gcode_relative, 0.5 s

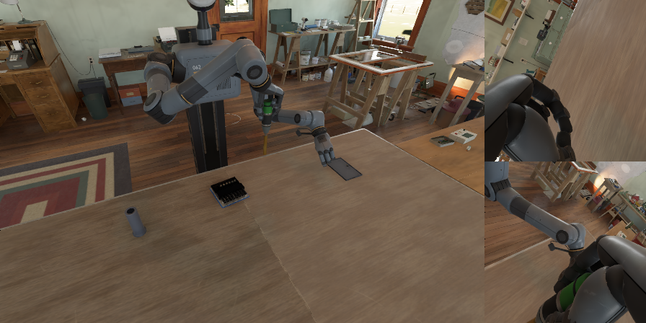R 504 82 352, -3 0 -100, -38 93 1, 25, tips 17 18 124, 24 58 125, 6 61 124, -14 43 56. L 552 369 68, 40 23 -89, -84 48 -25, 0, tips 17 -38 107, 24 -51 109, 6 -44 69, -13 -41 61. Base. Camera 1181 -288 722, -74 30 -60, 38 92 -2

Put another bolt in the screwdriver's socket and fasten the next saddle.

T1 G91 G1 X0.0 Y0.0 Z0.0 A0.0 B0.0 C0.0 S10.5
T2 G91 G1 X-18.7 Y-62.3 Z18.9 A6.8 B-11.6 C-15.4 S0.3
